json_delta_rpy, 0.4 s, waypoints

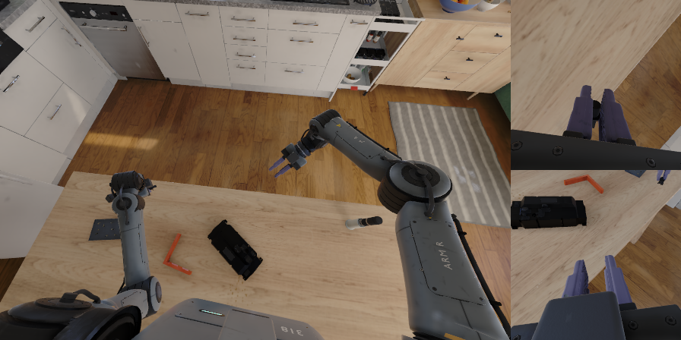R 480 -22 221, -55 64 -53, 60 75 28, 24. L 336 539 107, 9 30 -95, 79 55 25, 14. Base. Head 10 68. Camera 216 10 862, 37 7 -93, 18 -98 0

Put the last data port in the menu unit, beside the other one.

{"right": {"position": {"x": -26.9, "y": 46.5, "z": -16.4}, "rotation": {"roll": 4.9, "pitch": 1.8, "yaw": 1.1}}, "left": {"position": {"x": 18.7, "y": -108.9, "z": 12.4}, "rotation": {"roll": -4.5, "pitch": -9.0, "yaw": 0.8}, "grip": 0.00}, "base": {"forward": 0.1, "left": 0.0, "turn_left": 0.0}, "head": {"pan": 0.2, "tilt": 0.0}}
